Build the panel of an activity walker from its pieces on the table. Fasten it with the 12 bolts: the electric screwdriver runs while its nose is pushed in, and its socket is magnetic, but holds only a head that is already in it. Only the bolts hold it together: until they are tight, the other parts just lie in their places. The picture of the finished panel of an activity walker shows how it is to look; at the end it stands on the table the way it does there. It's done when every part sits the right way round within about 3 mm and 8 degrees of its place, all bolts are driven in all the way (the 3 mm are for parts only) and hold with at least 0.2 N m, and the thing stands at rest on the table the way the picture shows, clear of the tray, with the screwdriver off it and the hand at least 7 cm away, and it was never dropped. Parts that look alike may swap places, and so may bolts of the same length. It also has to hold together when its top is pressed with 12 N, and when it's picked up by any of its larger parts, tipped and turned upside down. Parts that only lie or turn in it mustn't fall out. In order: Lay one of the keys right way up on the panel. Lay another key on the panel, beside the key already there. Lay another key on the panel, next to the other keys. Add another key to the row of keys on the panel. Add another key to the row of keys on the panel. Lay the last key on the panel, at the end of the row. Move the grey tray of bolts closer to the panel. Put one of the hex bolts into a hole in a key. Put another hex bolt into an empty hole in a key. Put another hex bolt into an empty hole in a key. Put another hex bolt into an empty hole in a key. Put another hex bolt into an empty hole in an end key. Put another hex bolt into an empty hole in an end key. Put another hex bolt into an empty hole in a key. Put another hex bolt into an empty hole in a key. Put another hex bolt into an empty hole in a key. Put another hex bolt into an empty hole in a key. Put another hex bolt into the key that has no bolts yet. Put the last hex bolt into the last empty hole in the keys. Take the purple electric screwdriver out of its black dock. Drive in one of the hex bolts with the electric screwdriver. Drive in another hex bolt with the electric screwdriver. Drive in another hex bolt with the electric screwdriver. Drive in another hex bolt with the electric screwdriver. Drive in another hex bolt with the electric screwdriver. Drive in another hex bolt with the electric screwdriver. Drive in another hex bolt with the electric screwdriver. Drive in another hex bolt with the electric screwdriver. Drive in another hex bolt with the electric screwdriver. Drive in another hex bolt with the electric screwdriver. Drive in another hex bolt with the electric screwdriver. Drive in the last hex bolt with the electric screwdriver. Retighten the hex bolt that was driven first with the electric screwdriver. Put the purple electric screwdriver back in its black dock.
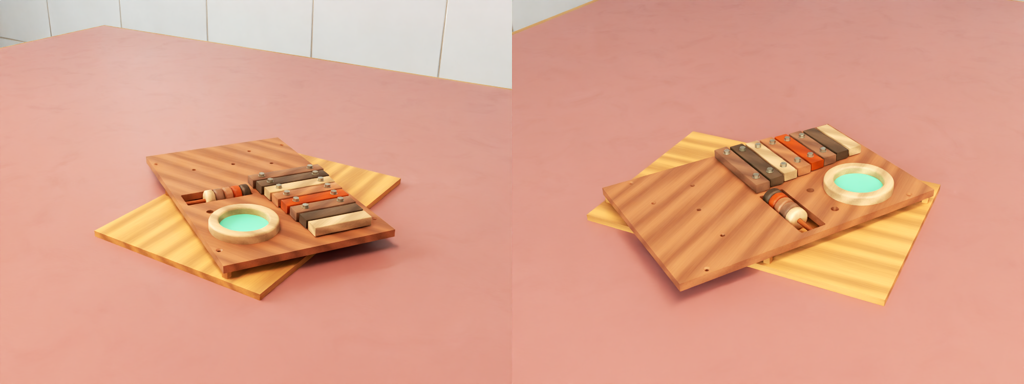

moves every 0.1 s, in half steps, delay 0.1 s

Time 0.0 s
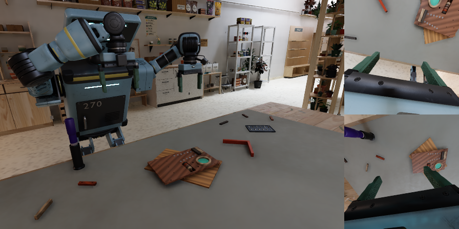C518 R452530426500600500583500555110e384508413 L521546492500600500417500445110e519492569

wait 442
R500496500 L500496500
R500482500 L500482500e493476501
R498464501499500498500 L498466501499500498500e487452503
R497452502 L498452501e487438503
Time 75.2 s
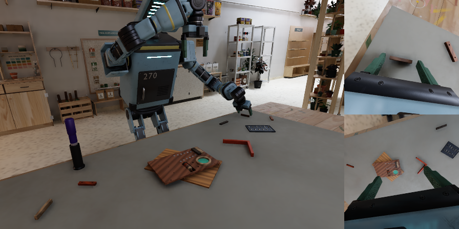C518 R526505482500600500583500555110e457483476 L629610583544579544570500429078e579563632

L500506500
L500510500500502500500
L499514498
L497514500
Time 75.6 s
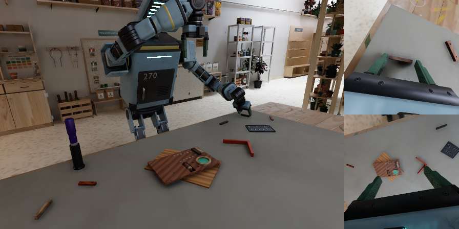C518 R526505482500600500583500555110e457483476 L629612583544579543570500428071e578564632

L498512501e501498502
L500508500
L502504499
L500502500
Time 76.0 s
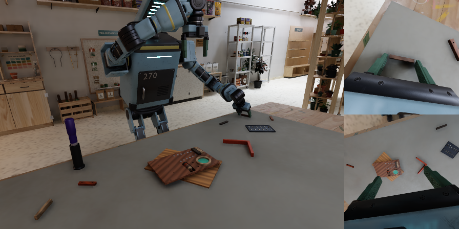C518 R526505482500600500583500555110e457483476 L629614583544579543570500428071e578563632

hold
L500500500500500500479
hold
hold
hold
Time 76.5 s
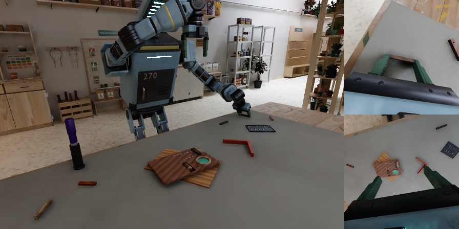C518 R526505482500600500583500555110e457483476 L629614583544579543570500428061e578563632

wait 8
L500498500
L500494500
L500484500
L500474500
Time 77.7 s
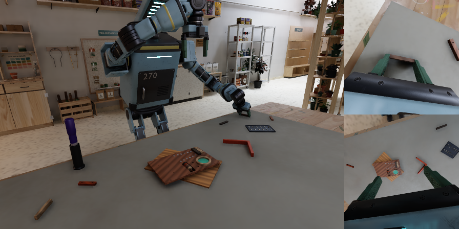C518 R526505482500600500583500555110e457483476 L629612583544579543570500428061e578563632

L501460502
L500448503
L500446500
L500450500
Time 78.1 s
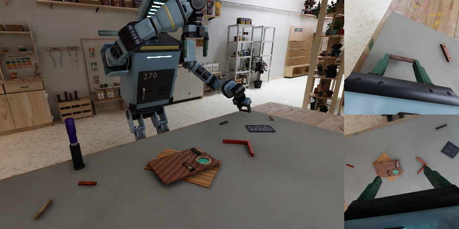C518 R526505482500600500583500555110e457483476 L629602583544579543569500428061e581560633

L500462500
L500476500
L500488500
L500496500
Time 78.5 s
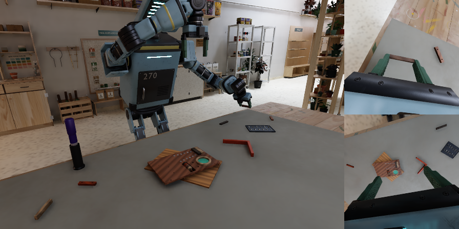C518 R526505482500600500583500555110e457483476 L629596583544579543570500428061e582559633

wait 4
B501500500
B510500500
B524500500
B537500500
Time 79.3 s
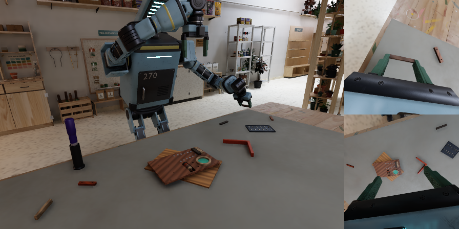C518 R526505482500600500583500555110e458483474 L629596583545579543570500428061e583559632

B540500500
B533499500
B516499500
hold
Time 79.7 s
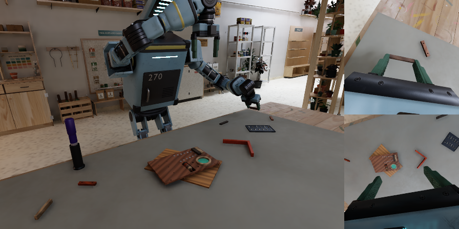C518 R536506466499600501583500555110e466483461 L639597568544579544570501428061e591559619

hold
hold
hold
hold
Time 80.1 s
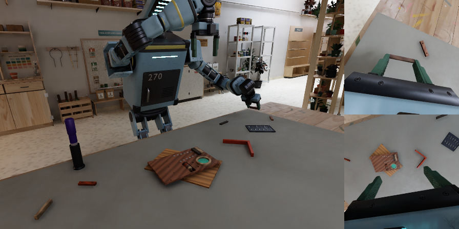C518 R535505468500600500583500555110e466483461 L638596569544579543570500428061e591559619

hold
hold
hold
hold
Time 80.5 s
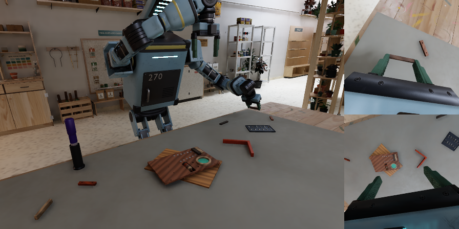C518 R536505467500600500583500555110e466483461 L638596569544579543570500428061e591559618

hold
hold
hold
hold
hold
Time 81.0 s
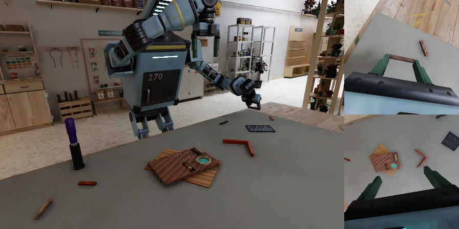C518 R536505467500600500583500555110e466483461 L638596568544579543570500428061e591559618

hold
L500496500
L499492498e510488503
L499486498e521472507
L496480495498500501500e526460507
L489478486495500504500e527458502
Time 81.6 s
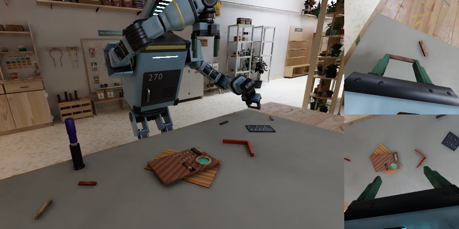C518 R536505467500600500583500555110e466483461 L638594568545578543570500428061e595553619

L476480476493502508500e526462495
L461486464492502512500e523470487
L450490450487502516500e517482479
L440496438484504518500e508498471
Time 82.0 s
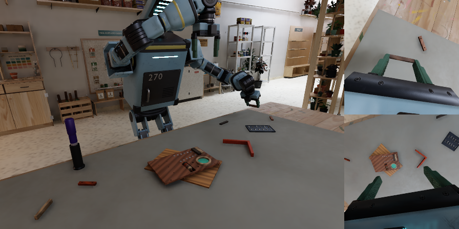C518 R536505467500600500583500555110e466483461 L633590563541582539569500427061e599548618

L431506429482506519500e503508465
L429508426481504521500e506502462
L428508425482504522500e511492463
L427508427482506522500e513486462
